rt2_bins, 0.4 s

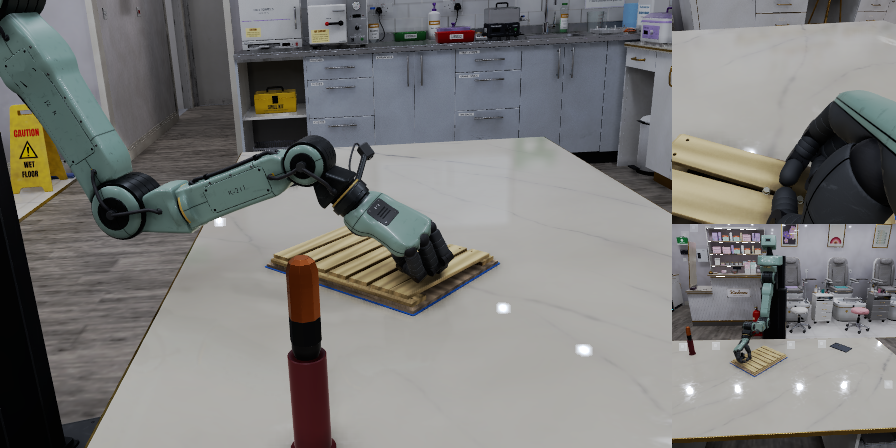R 770 13 23, 29 37 -88, 83 -56 3, 0, tips 22 45 129, 24 69 131, 8 53 84, -13 48 77. Base. Camera 870 -999 445, -23 92 -32, 97 22 -5

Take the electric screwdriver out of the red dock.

0 125 124 136 128 128 128 255 128 128 128 128 128 128 128 128 130 128 128 129 128 128 128
